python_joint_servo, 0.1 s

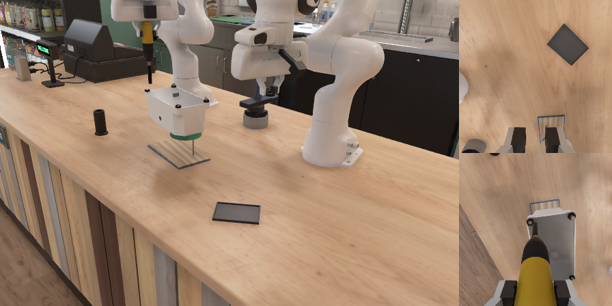R joints 21 -22 14 134 6 67 -42, 414 -100 379, 0 0 -100, -96 28 0, 32. L joints -10 -36 6 157 4 59 -110, 400 383 299, 0 0 -100, 97 -22 0, 17. Camera 1115 960 547, -65 -64 -42, -71 70 2
right.servo_j([0.364, -0.382, 0.240, 2.339, 0.102, 1.165, -0.734])
right.gripper.move(0.032)
left.servo_j([-0.167, -0.621, 0.098, 2.744, 0.069, 1.022, -1.922])
left.gripper.move(0.017)

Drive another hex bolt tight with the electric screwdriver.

right.servo_j([0.396, -0.484, 0.257, 2.362, 0.132, 1.245, -0.701])
right.gripper.move(0.000)
